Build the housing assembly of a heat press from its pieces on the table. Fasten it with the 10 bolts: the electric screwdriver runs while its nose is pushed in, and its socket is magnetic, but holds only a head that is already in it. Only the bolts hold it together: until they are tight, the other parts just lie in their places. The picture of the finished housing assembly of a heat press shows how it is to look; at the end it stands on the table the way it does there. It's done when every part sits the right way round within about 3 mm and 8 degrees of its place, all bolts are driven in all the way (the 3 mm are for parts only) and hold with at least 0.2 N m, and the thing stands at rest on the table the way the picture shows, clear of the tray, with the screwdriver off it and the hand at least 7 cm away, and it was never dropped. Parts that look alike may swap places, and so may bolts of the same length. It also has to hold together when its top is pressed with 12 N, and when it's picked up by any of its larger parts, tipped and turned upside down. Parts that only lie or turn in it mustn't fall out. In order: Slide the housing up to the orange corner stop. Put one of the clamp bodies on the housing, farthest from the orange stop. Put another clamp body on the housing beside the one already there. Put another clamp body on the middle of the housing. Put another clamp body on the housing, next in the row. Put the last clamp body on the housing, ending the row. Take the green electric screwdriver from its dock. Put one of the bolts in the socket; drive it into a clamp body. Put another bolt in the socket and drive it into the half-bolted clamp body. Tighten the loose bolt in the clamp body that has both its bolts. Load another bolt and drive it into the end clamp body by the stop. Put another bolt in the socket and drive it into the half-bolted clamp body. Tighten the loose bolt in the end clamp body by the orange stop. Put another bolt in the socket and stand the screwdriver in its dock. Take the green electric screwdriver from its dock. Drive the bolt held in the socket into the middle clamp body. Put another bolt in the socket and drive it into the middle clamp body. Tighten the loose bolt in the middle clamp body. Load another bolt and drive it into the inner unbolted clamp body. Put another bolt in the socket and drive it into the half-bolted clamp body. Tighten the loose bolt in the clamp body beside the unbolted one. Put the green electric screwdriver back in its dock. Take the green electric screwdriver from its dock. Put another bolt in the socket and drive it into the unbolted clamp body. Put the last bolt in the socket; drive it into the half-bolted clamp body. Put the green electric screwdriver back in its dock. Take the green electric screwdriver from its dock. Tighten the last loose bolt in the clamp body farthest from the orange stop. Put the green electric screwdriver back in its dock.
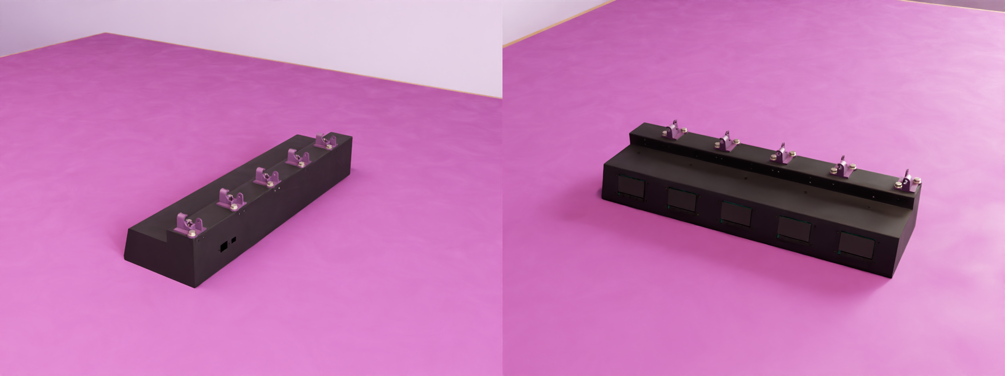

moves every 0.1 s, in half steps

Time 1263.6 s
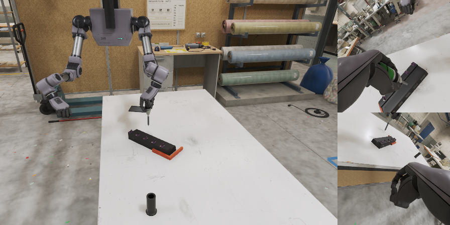C527 R346675564500600500588500453000t515541608i521550610m505543570r489541562l473538556e337627652 L471656562506600506581492558028t514475624i522433625m505432626r488457556l472460551e473620649

Li500516495m499516493 B508492472
Li500516495m499515493 B506494480
Li500516495m499515493 B504496487
Li500516495m499515493
